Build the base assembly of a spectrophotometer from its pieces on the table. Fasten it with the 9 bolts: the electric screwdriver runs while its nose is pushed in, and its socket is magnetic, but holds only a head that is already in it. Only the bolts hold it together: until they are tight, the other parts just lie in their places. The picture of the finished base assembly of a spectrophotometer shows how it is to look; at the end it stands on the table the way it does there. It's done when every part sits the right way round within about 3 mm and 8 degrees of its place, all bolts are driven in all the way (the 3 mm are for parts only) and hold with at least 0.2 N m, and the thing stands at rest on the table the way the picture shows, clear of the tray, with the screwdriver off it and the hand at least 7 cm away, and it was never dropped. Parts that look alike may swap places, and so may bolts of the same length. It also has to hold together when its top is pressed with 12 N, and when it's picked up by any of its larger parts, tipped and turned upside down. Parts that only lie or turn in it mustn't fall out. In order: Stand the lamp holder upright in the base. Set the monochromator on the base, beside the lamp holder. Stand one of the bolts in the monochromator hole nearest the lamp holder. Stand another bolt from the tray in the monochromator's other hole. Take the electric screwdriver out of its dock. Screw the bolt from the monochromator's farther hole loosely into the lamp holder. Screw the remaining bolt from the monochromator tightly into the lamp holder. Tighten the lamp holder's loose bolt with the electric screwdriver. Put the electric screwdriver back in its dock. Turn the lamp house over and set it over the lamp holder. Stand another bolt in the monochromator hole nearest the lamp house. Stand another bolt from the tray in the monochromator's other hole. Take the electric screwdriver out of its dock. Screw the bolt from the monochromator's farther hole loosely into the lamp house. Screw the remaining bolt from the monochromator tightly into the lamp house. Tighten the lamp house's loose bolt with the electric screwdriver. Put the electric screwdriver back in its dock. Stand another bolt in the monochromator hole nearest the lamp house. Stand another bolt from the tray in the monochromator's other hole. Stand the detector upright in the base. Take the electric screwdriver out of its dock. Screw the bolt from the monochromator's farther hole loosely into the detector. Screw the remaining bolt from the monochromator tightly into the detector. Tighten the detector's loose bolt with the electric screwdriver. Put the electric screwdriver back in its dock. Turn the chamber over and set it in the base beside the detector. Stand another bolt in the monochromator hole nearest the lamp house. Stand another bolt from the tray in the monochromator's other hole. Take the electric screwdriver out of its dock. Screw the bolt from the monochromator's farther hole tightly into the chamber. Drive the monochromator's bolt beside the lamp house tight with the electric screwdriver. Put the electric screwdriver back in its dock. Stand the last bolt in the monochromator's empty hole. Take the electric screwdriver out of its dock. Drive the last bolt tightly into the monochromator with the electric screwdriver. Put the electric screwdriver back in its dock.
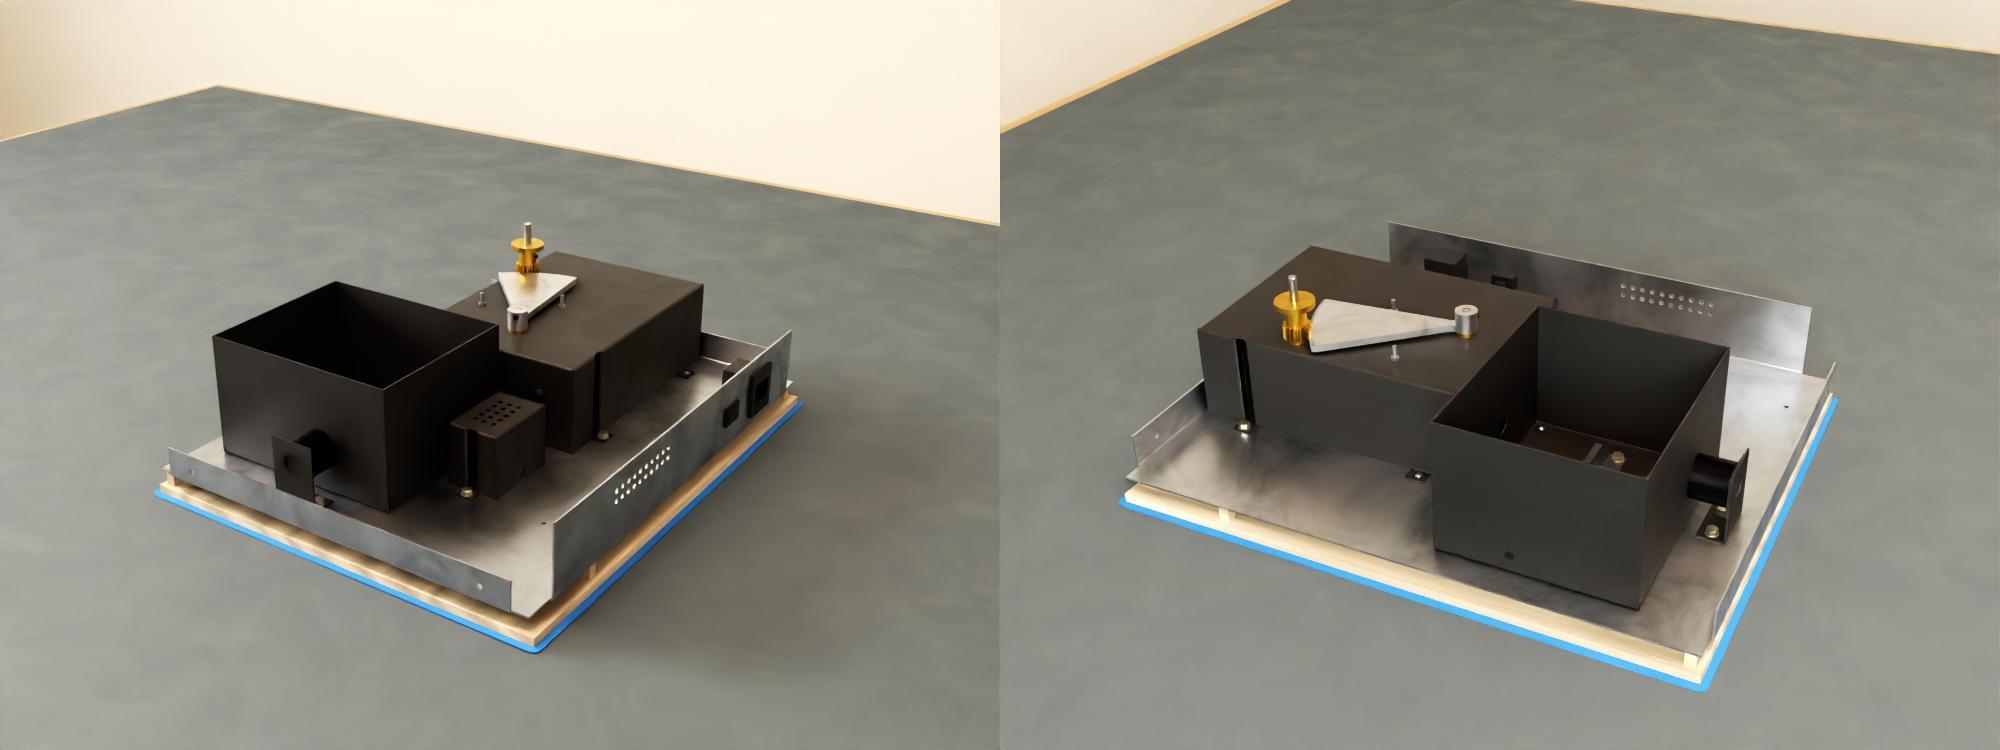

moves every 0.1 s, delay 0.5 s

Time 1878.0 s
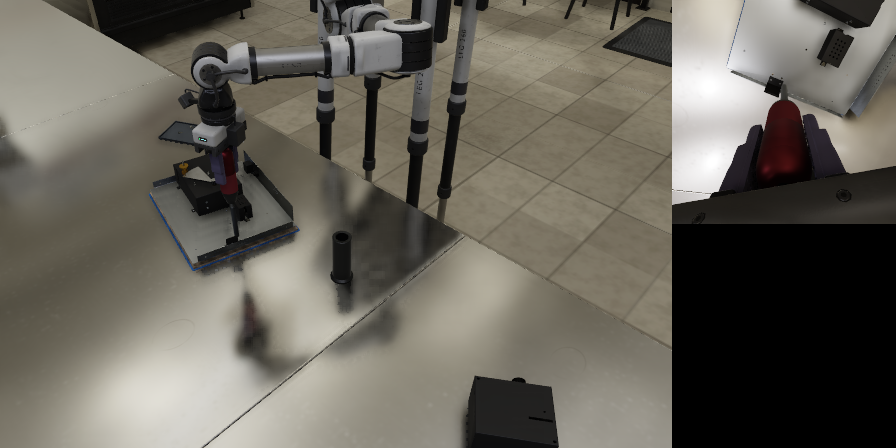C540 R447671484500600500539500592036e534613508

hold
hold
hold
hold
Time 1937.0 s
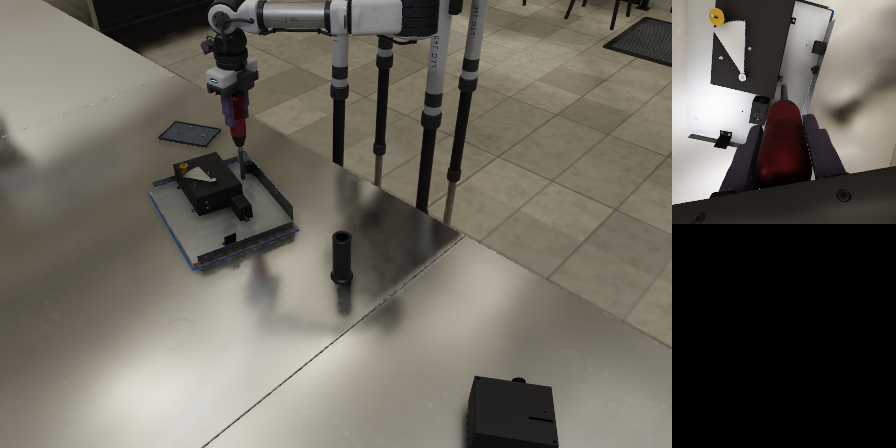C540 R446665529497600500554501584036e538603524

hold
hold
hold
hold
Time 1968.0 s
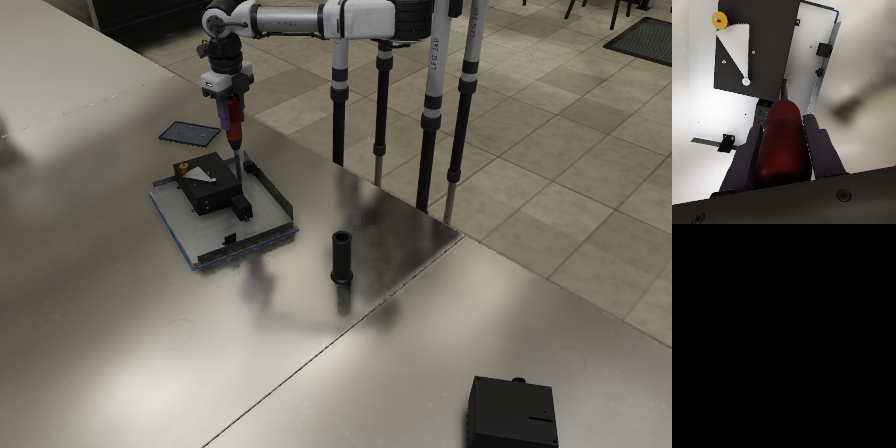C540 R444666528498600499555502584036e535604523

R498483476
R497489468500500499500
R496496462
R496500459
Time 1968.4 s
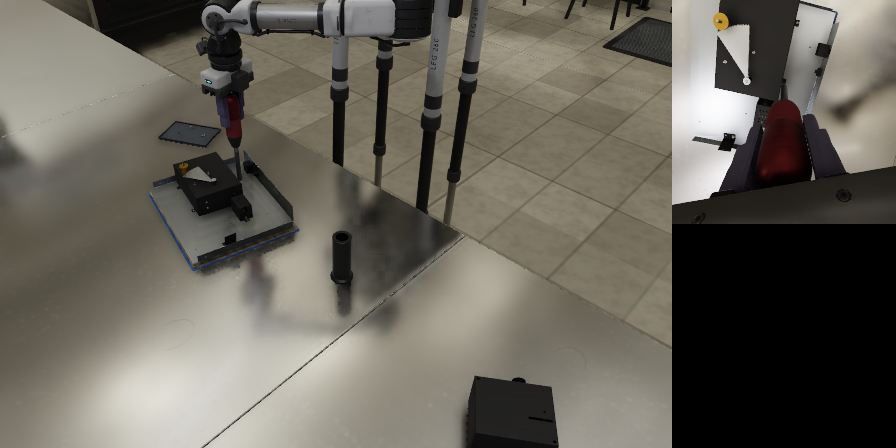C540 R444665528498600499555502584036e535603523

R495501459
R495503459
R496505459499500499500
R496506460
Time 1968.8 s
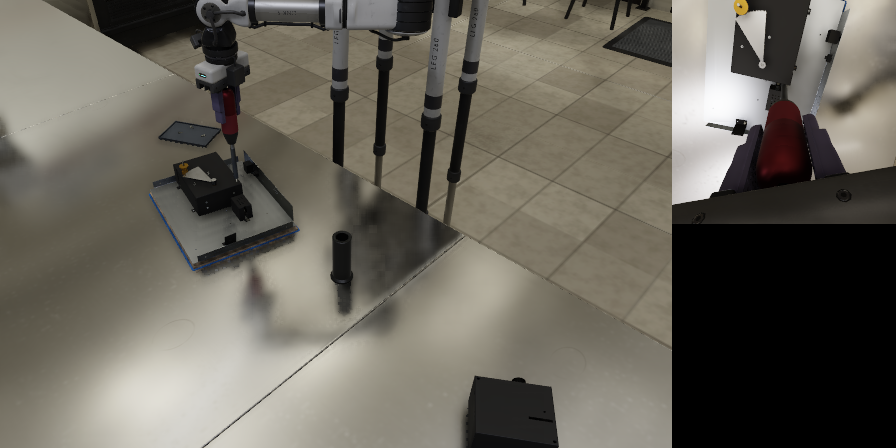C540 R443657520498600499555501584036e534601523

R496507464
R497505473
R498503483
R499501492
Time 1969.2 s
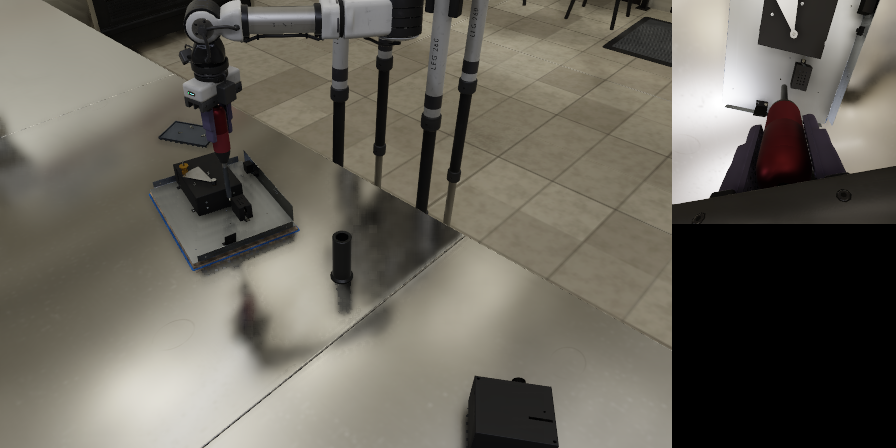C540 R441658500499600500555501584036e529603522

hold
hold
hold
hold
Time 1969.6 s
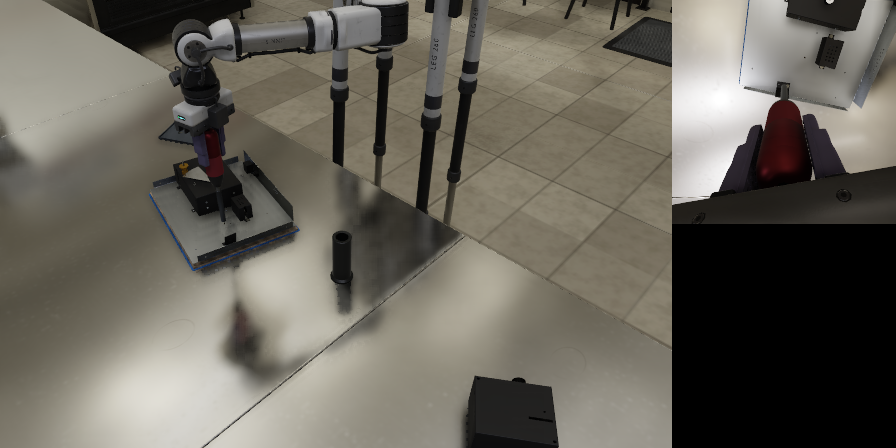C540 R440661486500600499555500584036e523606521

hold
hold
hold
hold
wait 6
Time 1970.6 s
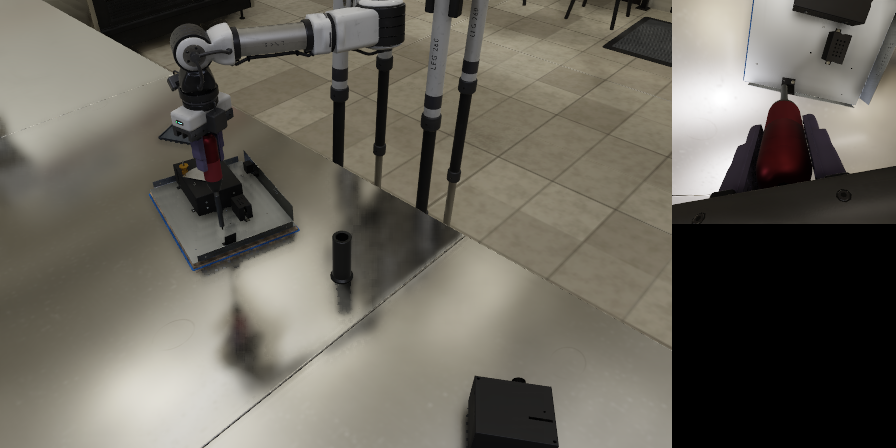C540 R440662483500600499555501584036e522606521

hold
hold
hold
hold
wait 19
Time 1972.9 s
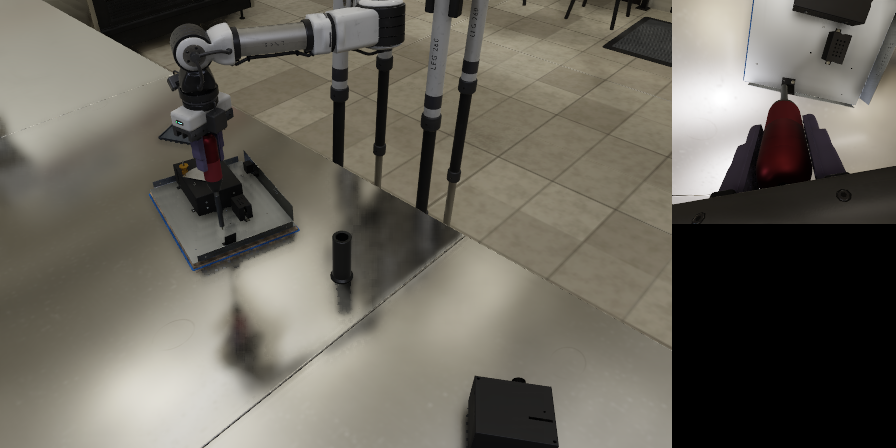C540 R440662483500600499555501584036e522606521

hold
hold
hold
hold
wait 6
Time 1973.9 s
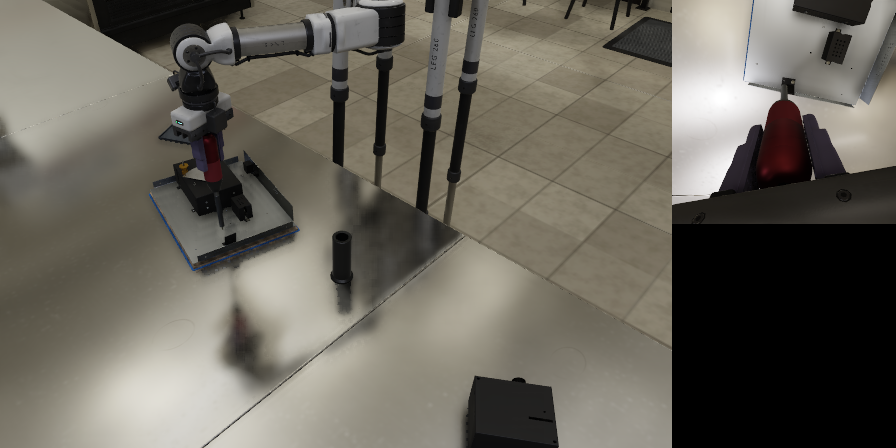C540 R440662483500600499555501584036e522606521

hold
hold
hold
hold
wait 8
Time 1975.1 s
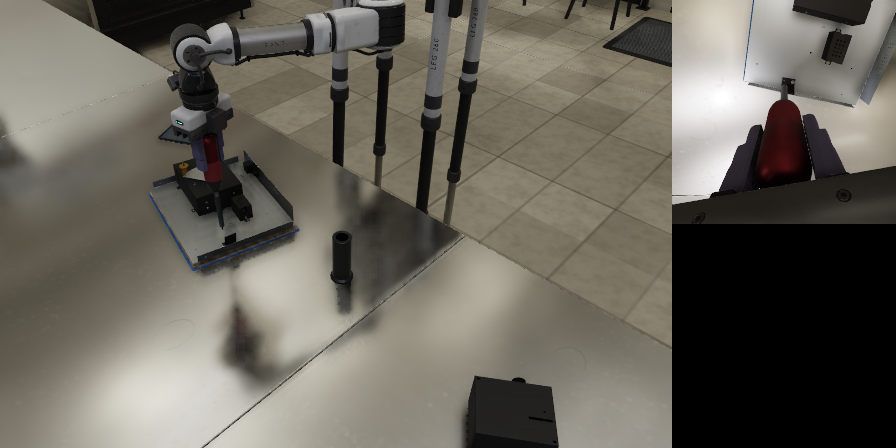C540 R440662483500600499555501584036e522606521

hold
hold
hold
hold
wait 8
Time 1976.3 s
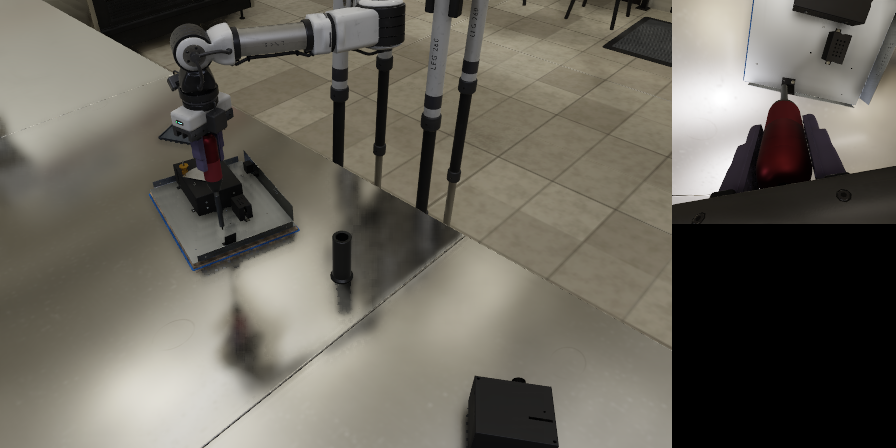C540 R440662483500600499555501584036e522606521

hold
hold
hold
hold
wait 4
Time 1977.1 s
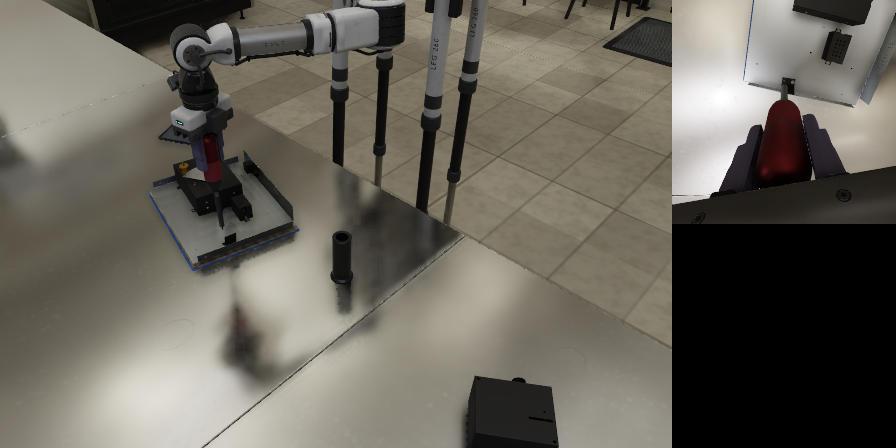C540 R440662483500600499555501584036e522606521

hold
hold
hold
hold
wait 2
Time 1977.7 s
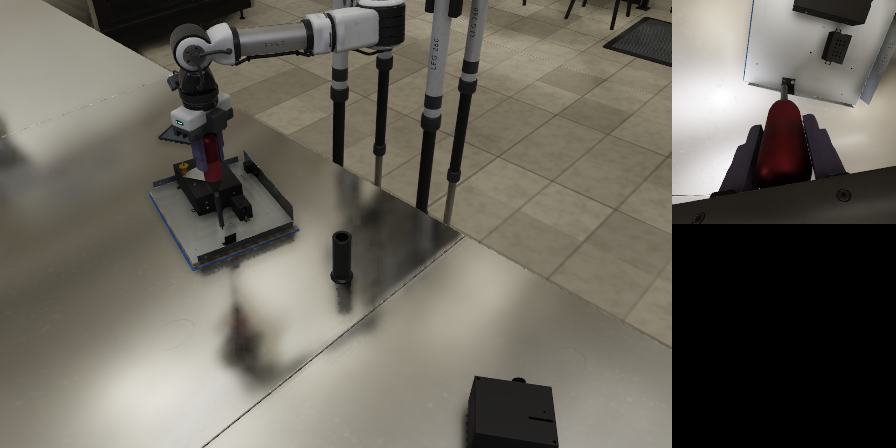C540 R440662483500600499555501584036e522606521

hold
hold
hold
hold
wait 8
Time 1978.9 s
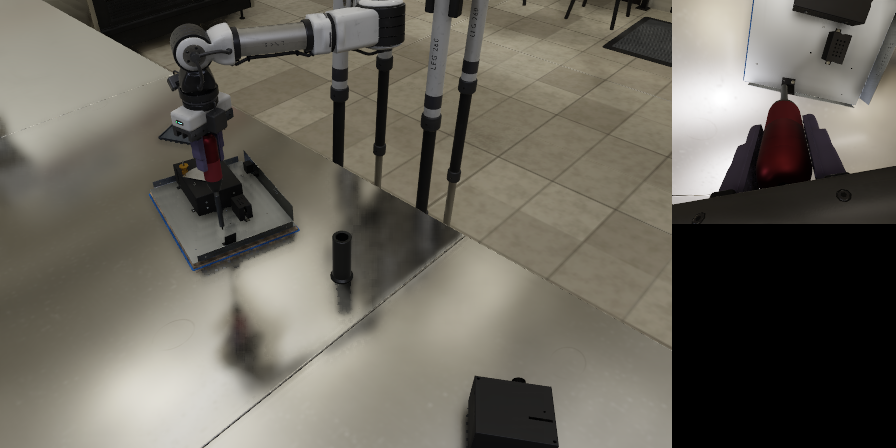C540 R440662483500600499555501584036e522606521

hold
hold
hold
hold
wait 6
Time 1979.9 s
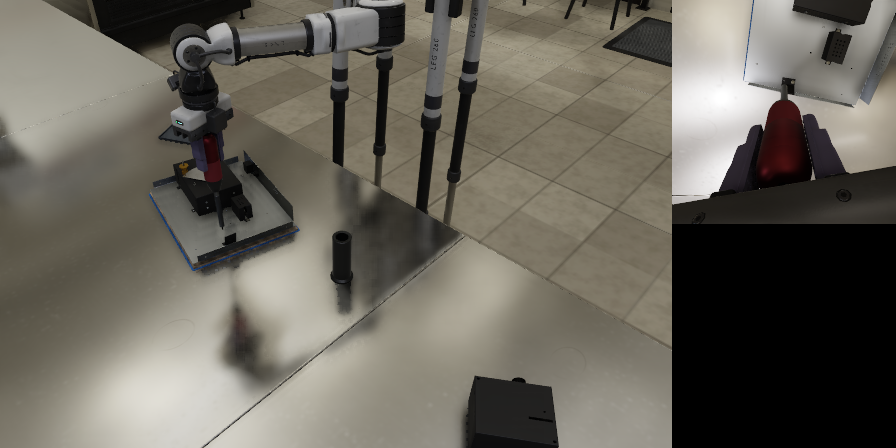C540 R440662483500600499555501584036e522606521

hold
hold
hold
hold
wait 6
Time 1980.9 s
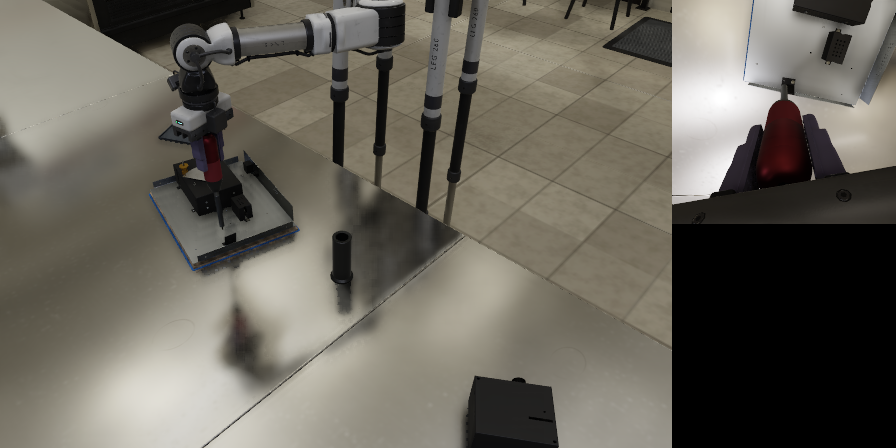C540 R440662483500600499555501584036e522606521

hold
hold
hold
hold
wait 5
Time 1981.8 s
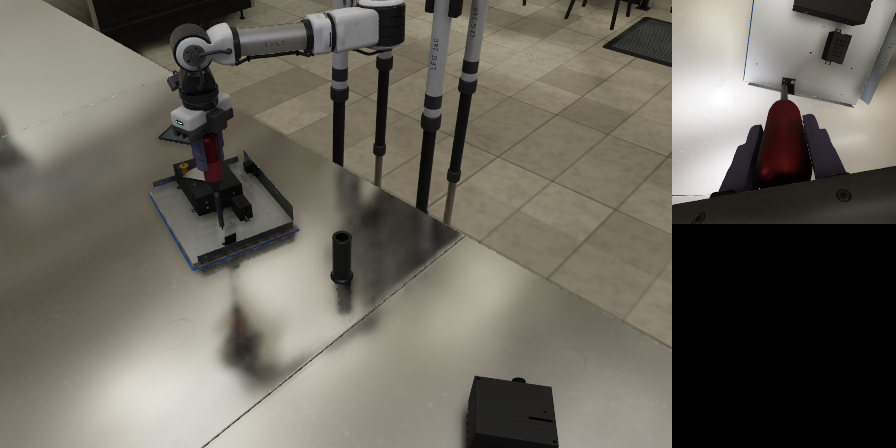C540 R440662483500600499555501584036e522606521

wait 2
R500498500
R499498499
R498498499
R497499499
R497499499
R497499499
R498498499500499501500
hold
R501499500500500500500
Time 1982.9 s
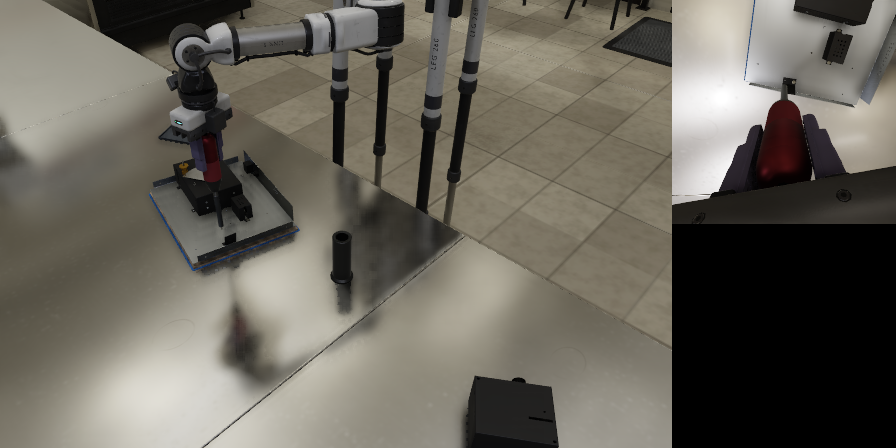C540 R439662482500600499555501584036e521606521

hold
hold
hold
hold
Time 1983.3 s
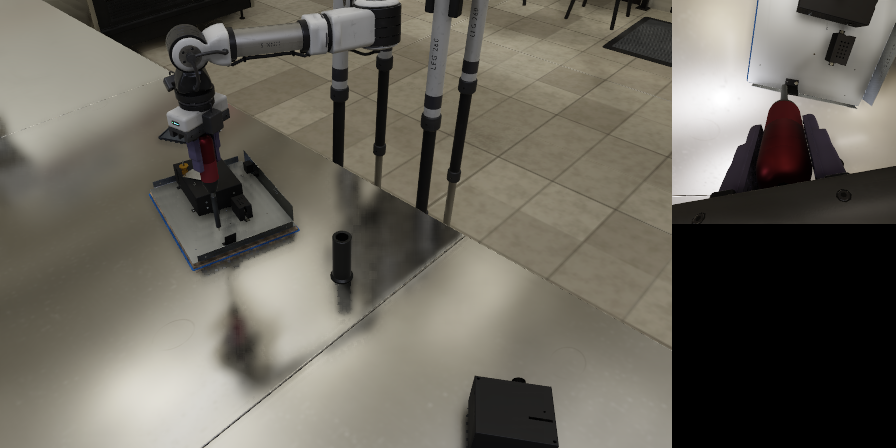C540 R438662482500600499554501584036e520607521

hold
hold
hold
hold
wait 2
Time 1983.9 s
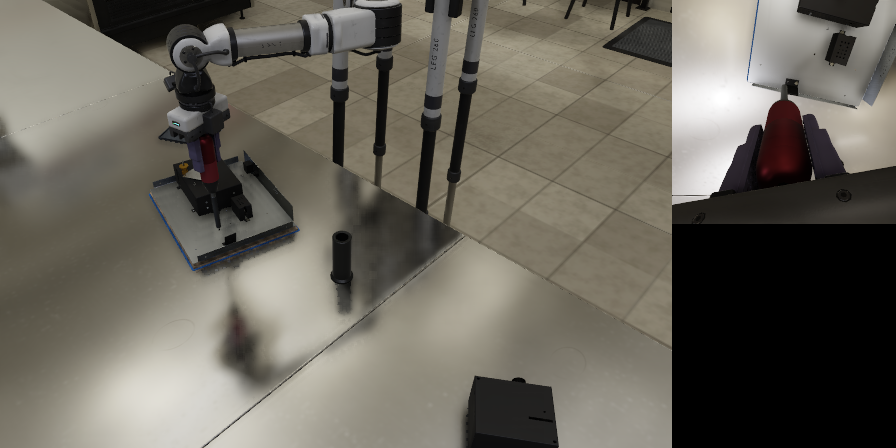C540 R438662482500600499554501584036e520607521

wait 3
R500500500
R500502500e500506500
R500505501
R500507501
R500508500e500509500
R500509500
R500510500e500513501
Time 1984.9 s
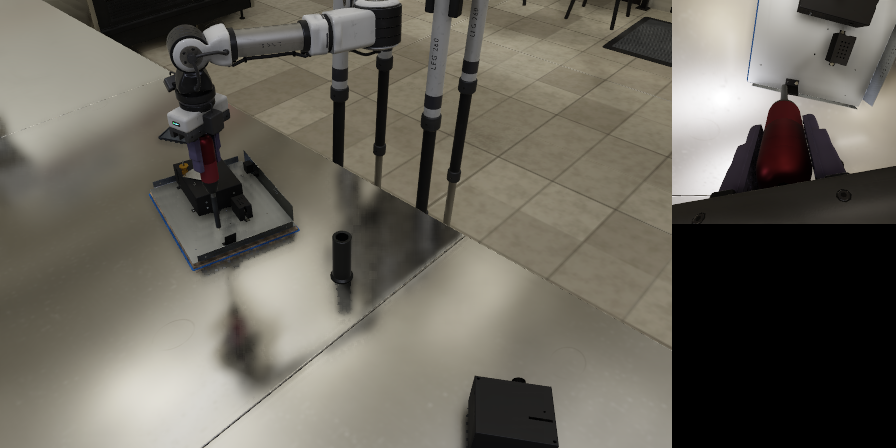C540 R438662482500600499554501584036e520607521

R500509500
R500510501e500512501
R500508500
R500508500e500510501
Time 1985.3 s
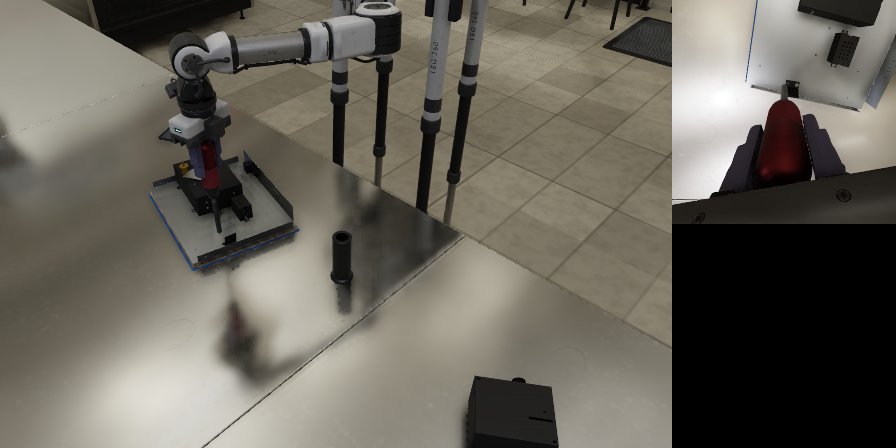C540 R438666482500600499554501584036e520610521

R500505500
R500505501
R500501500
R500498500
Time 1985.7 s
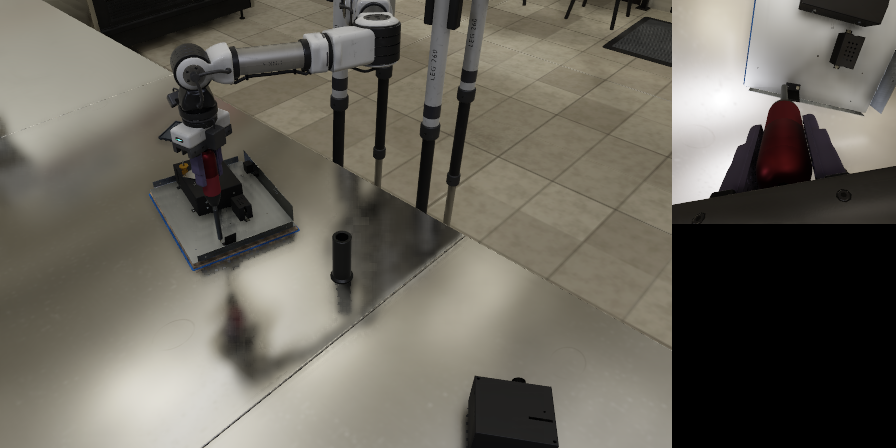C540 R438671482500600499554501584036e520615521

hold
hold
hold
hold
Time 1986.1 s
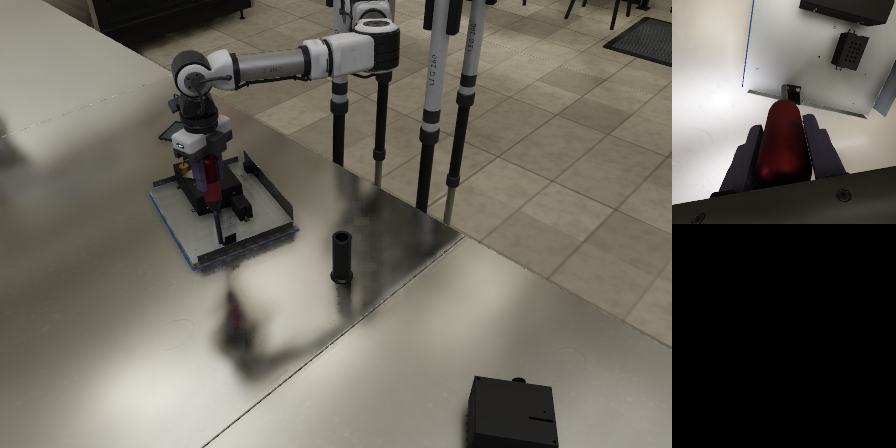C540 R438673482500600499554501584036e520618521

hold
hold
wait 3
R500500501
hold
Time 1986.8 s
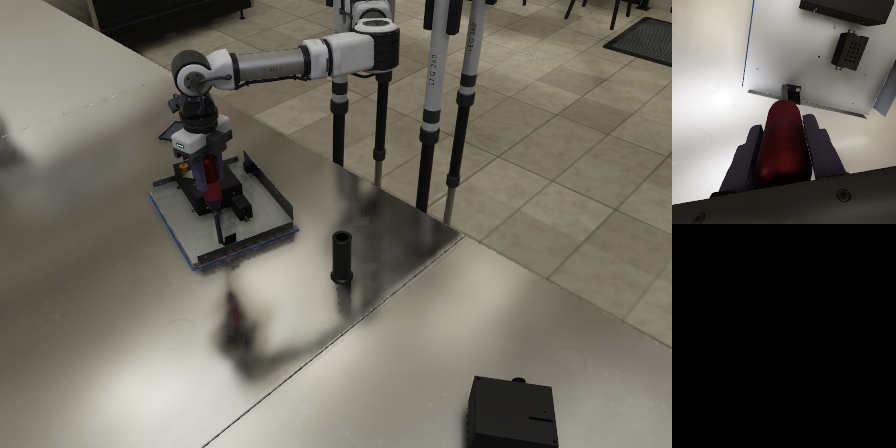C540 R438673482500600499554501584036e520618521

hold
hold
hold
hold
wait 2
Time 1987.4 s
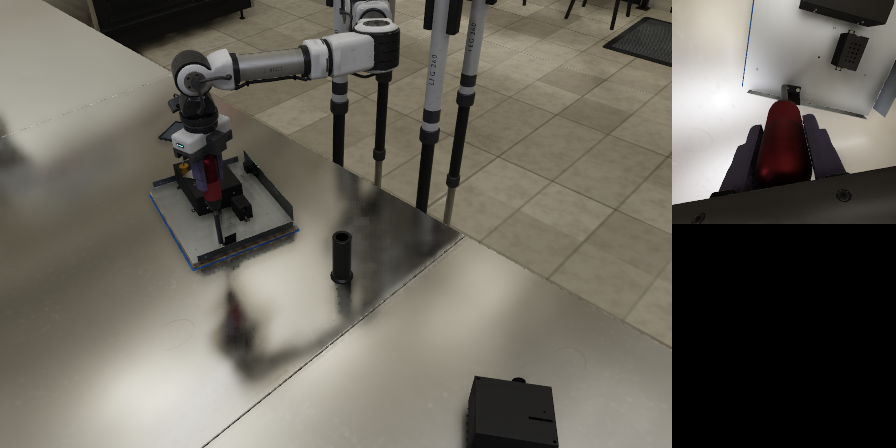C540 R438673482500600499554501584036e520618521

hold
hold
hold
hold
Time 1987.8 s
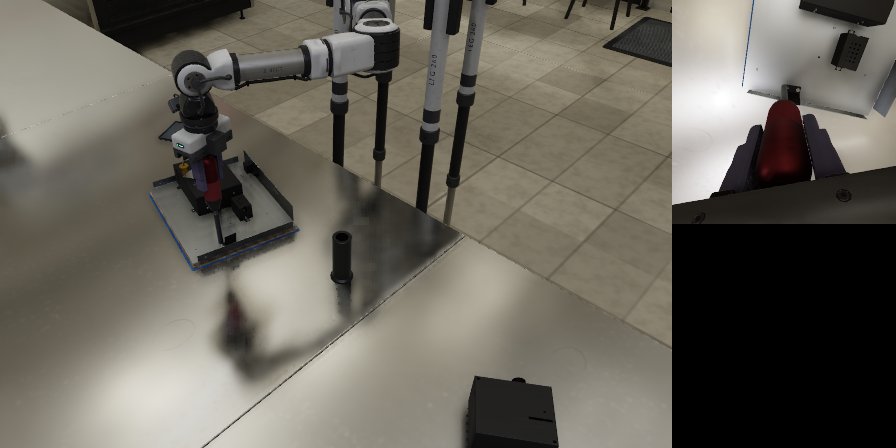C540 R438673482500600499554501584036e520618521

hold
hold
hold
hold
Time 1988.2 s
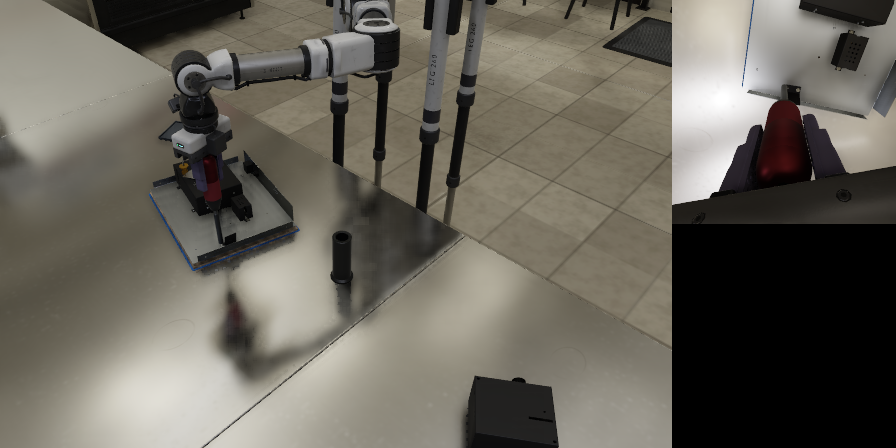C540 R438673482500600499554501584036e520618521

hold
hold
hold
hold
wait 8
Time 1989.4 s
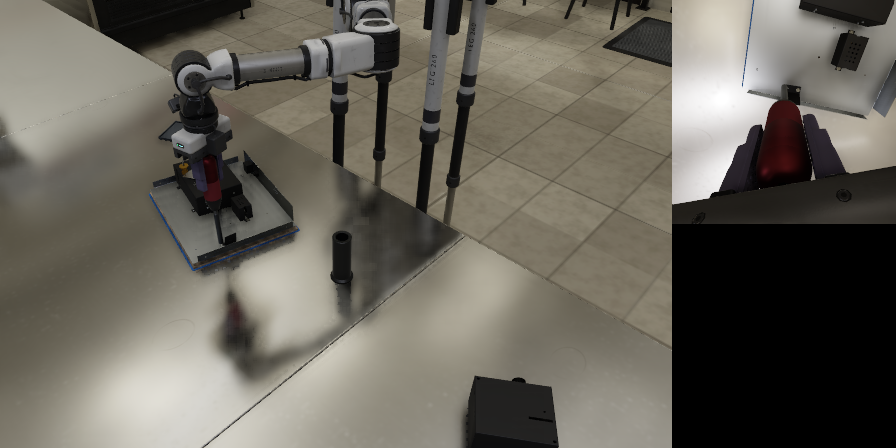C540 R438673482500600499554501584036e520618521

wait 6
R500497500
R500494500
R500494500
hold
hold
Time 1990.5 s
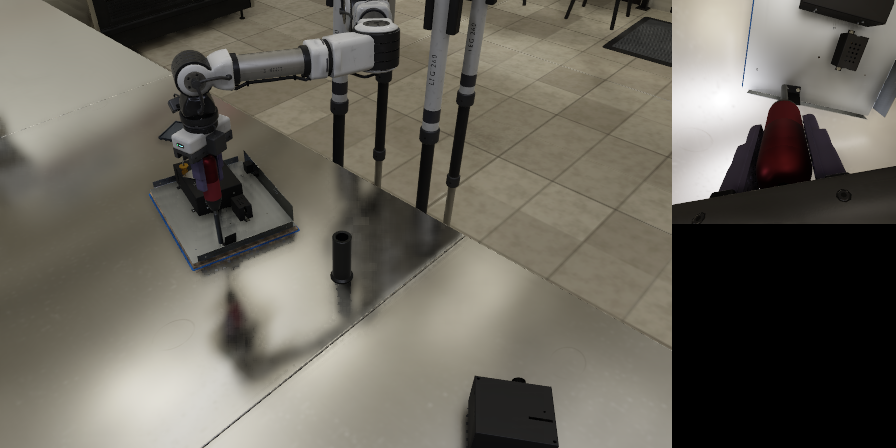C540 R438673482500600499554501584036e520618521

hold
hold
hold
hold
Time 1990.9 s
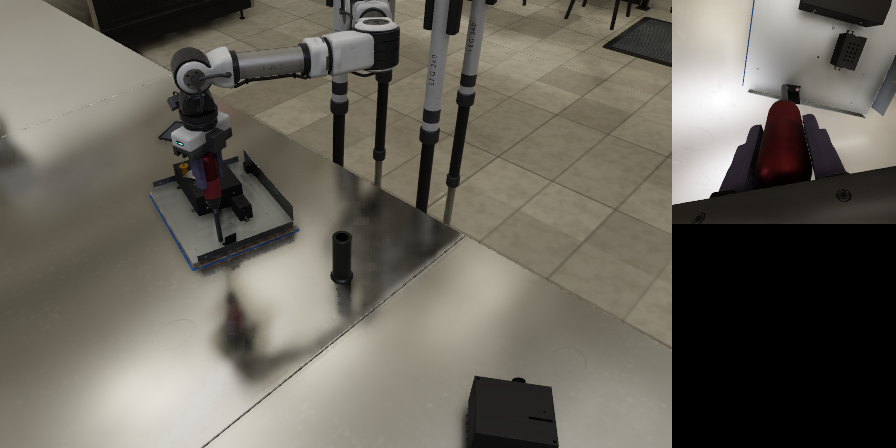C540 R438672482500600499554501584036e520618521

hold
hold
hold
hold
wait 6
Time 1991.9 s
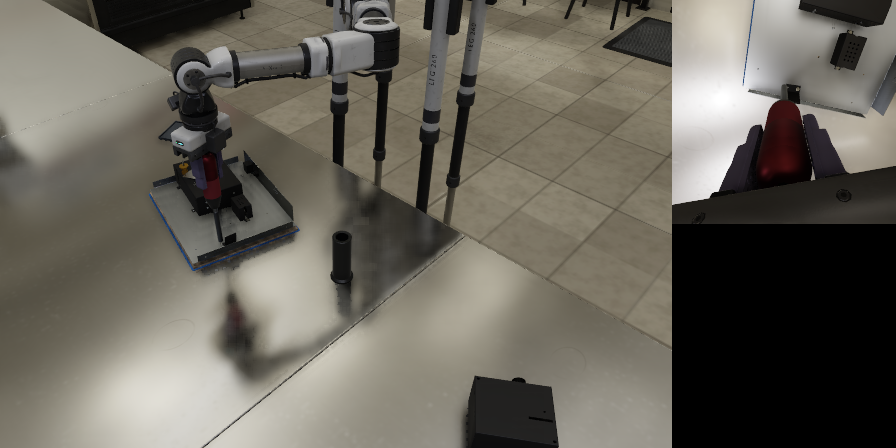C540 R438672482500600499554501584036e520618521

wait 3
R501498500
R502498500
R503499500
R504499501
R504499501
R503498501
R502498501
